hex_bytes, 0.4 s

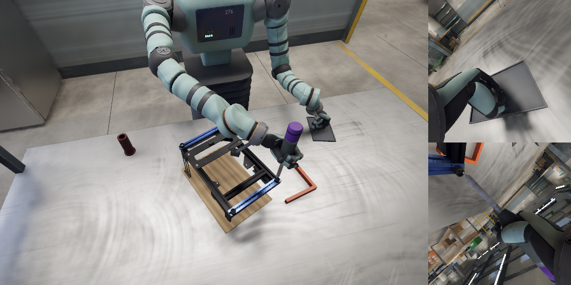R 193 466 296, 43 16 -89, 87 19 46, 0, tips 31 55 85, 16 29 61, 5 27 61. L 444 744 672, -5 99 -16, -96 -9 -28, 0, tips 15 -32 89, 16 -46 91, 6 -37 56. Base. Camera 744, -3 77 64, 100 4 0

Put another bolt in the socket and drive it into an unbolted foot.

800800800800800800FFF8008008008008008008008008008027FC7FF8098087EDFD07FE83680A8017DC804800800800800800800
